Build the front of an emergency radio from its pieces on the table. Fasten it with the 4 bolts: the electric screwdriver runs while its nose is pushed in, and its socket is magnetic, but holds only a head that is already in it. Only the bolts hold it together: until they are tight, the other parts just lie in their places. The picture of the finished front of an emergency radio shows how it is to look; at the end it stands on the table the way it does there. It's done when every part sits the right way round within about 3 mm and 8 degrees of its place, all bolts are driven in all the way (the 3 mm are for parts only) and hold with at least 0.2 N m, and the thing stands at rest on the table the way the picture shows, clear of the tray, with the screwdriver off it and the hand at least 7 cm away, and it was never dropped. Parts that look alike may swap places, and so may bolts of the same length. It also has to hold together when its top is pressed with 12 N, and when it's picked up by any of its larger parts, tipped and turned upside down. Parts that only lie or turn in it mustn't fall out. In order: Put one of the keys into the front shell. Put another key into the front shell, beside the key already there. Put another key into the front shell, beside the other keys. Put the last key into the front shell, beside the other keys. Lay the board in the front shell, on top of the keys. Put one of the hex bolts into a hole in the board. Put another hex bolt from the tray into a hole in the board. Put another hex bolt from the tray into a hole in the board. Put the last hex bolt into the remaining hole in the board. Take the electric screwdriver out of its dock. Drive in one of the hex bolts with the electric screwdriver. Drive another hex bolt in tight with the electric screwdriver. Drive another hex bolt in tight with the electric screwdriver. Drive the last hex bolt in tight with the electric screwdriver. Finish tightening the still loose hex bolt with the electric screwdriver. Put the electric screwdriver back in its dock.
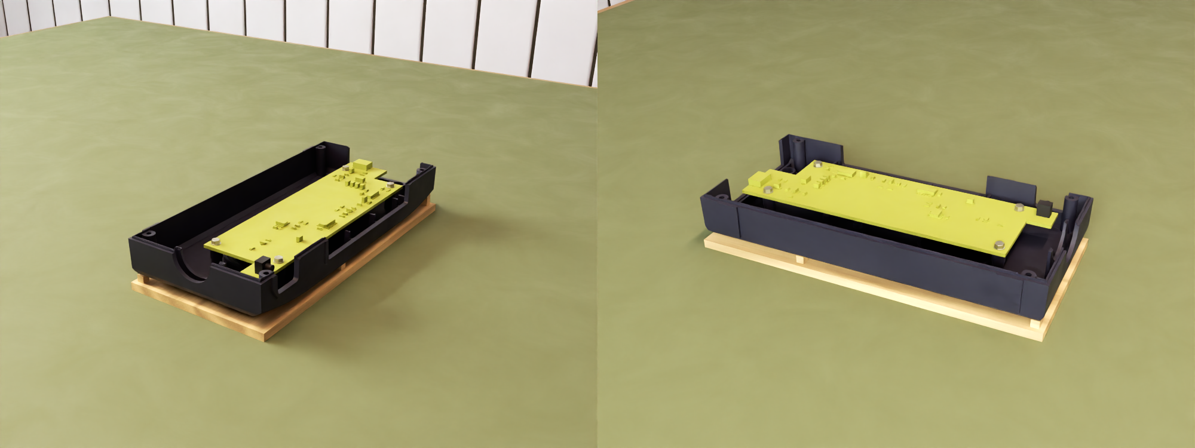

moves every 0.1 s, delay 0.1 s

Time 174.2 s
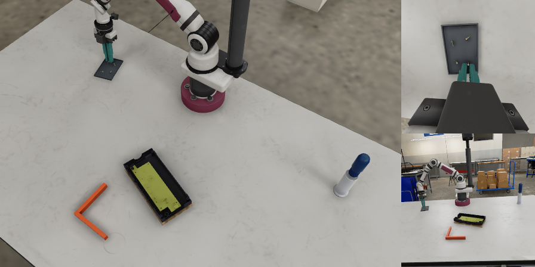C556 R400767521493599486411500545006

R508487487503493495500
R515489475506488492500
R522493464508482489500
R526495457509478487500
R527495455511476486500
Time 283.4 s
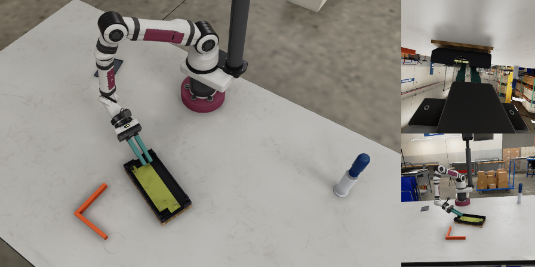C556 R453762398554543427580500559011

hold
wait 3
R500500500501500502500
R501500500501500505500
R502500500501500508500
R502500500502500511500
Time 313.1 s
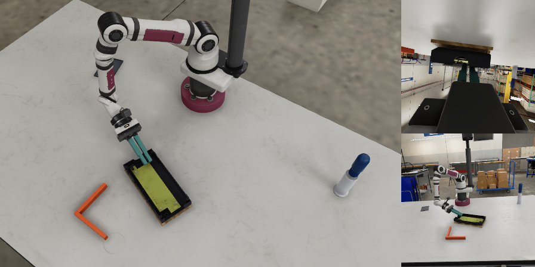C556 R453762399555542427580501560006

R499500499501501501500
R499500499502501502500
hold
hold
hold
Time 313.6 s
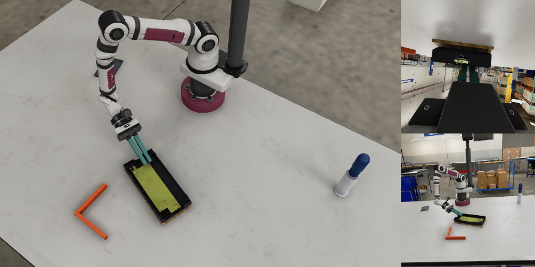C556 R453762399553544428580501560006

hold
hold
hold
hold
hold
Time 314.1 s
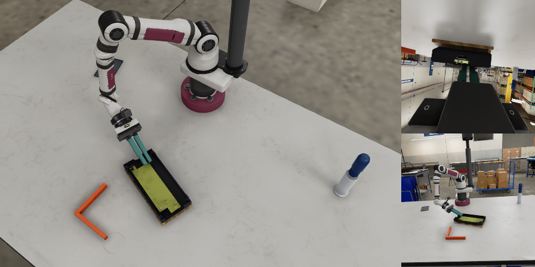C556 R453762399553544428580501560006

hold
hold
hold
hold
hold
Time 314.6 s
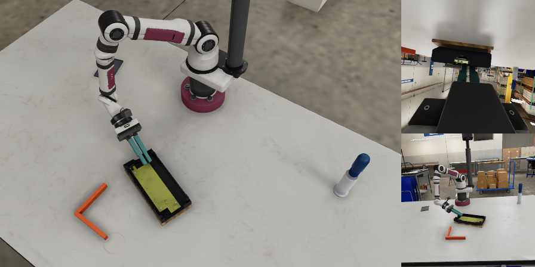C556 R453762399553544428580501560006

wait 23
R500501500
R500502500501501499500
R500502500502501498500
hold
hold
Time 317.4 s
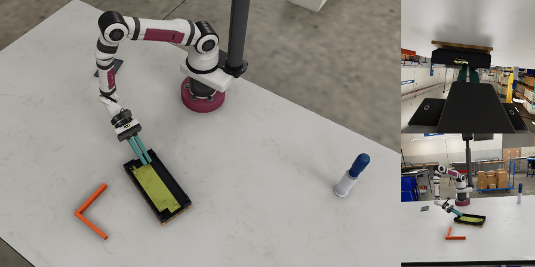C556 R453762399553544428581498559006

hold
hold
hold
hold
R500501500
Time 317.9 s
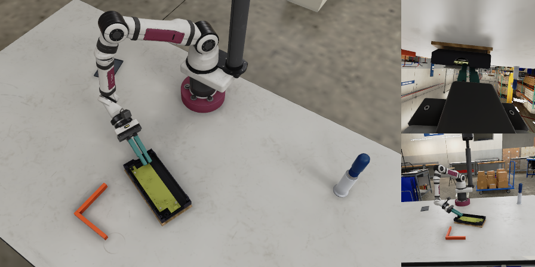C556 R453762399553544428581498559006

R500502500
hold
hold
hold
hold
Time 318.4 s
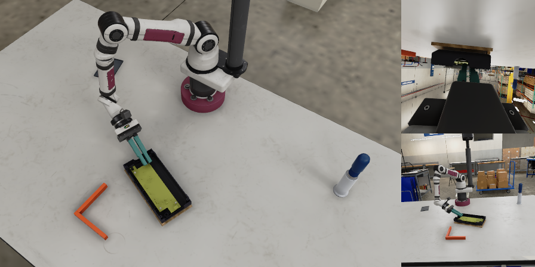C556 R453763399553544428581498559006

hold
hold
hold
R501500500500500500514
R501500500500500500505
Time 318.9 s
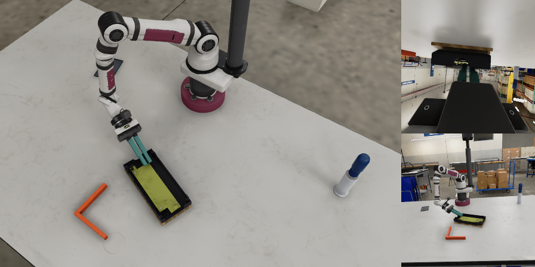C556 R453763399553544428581498559006

hold
hold
hold
hold
hold
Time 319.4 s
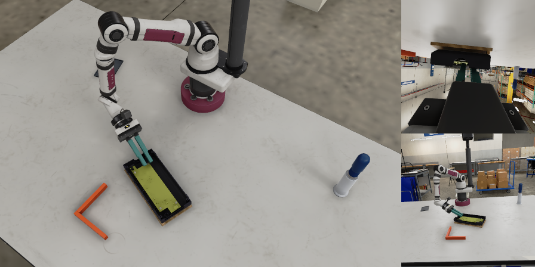C556 R453763399553544428581498559011

hold
hold
hold
hold
hold
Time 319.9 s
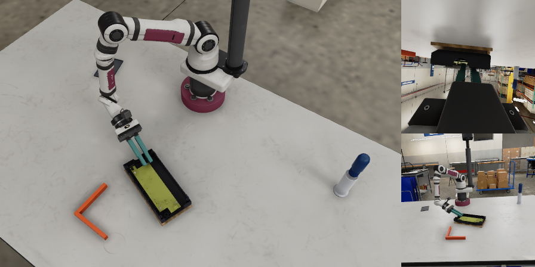C556 R453763399553544428581498559011

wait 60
R499499500
R498496503
R497493505500499501540
R501488505500498502540
R507484503499495503540
R517486500498489506533
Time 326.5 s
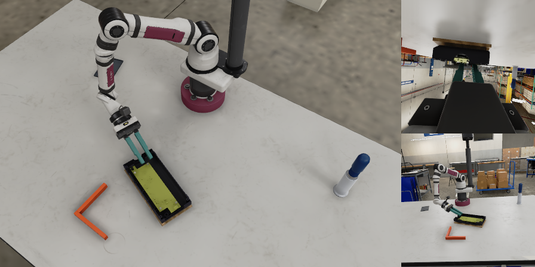C556 R452759400554545429580500560026

R527489497497484510500
R535490496495481512500
R538490497494478512500
R538489497493477511500
R538488497493477511500
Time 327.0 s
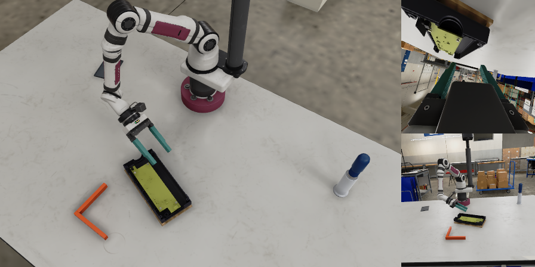C556 R466753398564552443558517580059

R539488497492476511500
R540489498492475511500
R539489497491476511500
R540489497490475511500
R539489498490475510500
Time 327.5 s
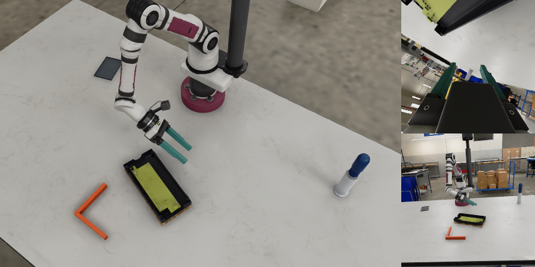C556 R486746396572560465513538592059

R538489497490475510500
R539488496489474509500
R540487495488474509500
R541487495488474509500
R543487495488474508500
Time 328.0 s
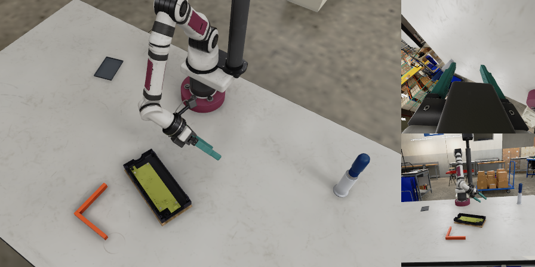C556 R508740392570570487462552577059

R544487495487473508500
R545486495486472508500
R547486494486472507500
R548486494485472507500
R546486493484472506500
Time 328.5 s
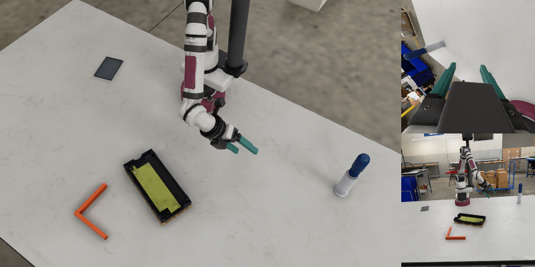C556 R535731388559581503422556528059

R544486491484471506500
R545485490484471506500
R546485490484471505500
R546484491483471504500
R547484491482470503500
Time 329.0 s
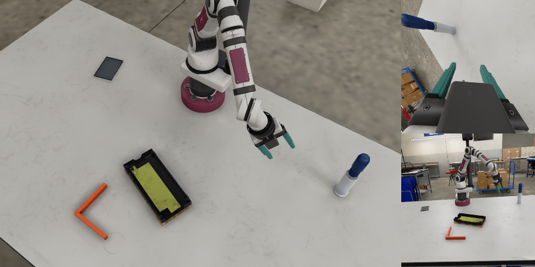C556 R558723384546588507415546473059

R549485490481470503500
R550486490481470502500
R551484490481470501500
R552484490482471501500
R549485490483474501500
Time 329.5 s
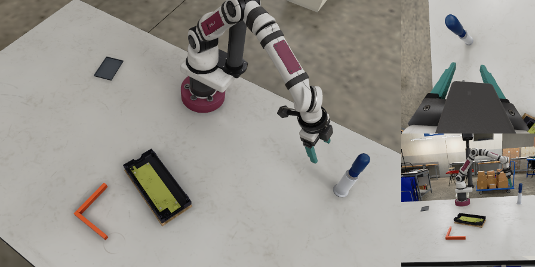C556 R589713380538593499449520416059

R543486492485478500500
R531490494489485499500
R519495496493491499500
R510498498
R503499499499499499500
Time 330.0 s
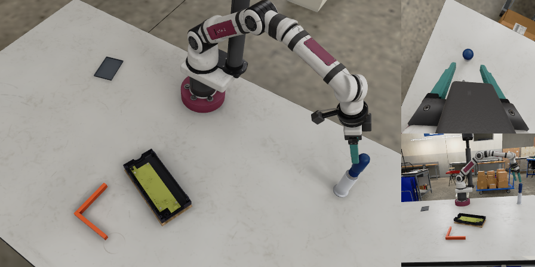C556 R606708378537592492477501403059

hold
R500500499
hold
hold
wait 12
R502503500
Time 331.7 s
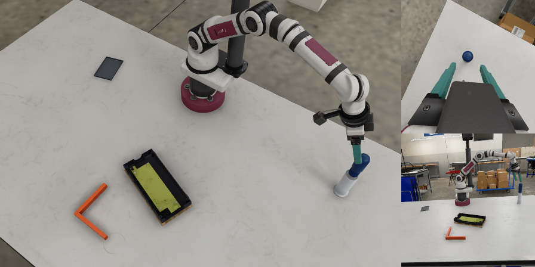C556 R606708378538592492477501403059

R504507500
R508516500
R513525500
R515531499
R514533498
